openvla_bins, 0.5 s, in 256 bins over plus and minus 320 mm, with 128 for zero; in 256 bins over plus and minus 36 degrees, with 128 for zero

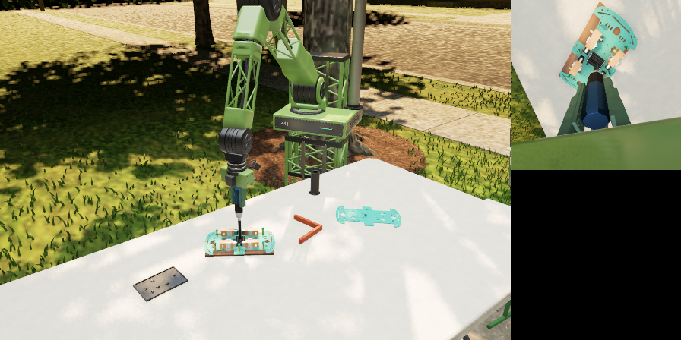R -58 123 1473, 2 91 41, 78 24 -58, 28. Base. Camera 1641, -2 -91 -41

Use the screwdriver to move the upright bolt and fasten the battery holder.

128 130 129 128 128 128 37 128 128 128
